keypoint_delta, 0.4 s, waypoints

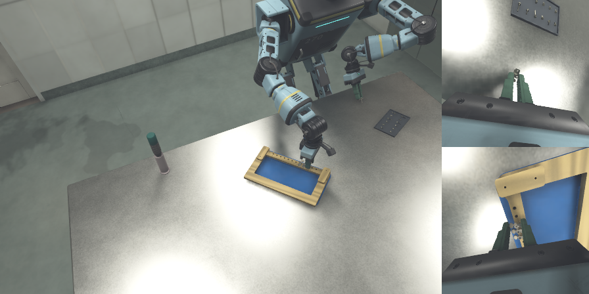R 226 1160 890, -2 100 -1, -54 -2 -84, 24. L 525 1175 1282, 21 81 -55, -73 -25 -64, 9. Base. Camera 1197, -9 75 66, 99 12 0

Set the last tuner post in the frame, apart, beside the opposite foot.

R500504499487499482513501522 L500499500508503507494498495 B500500500
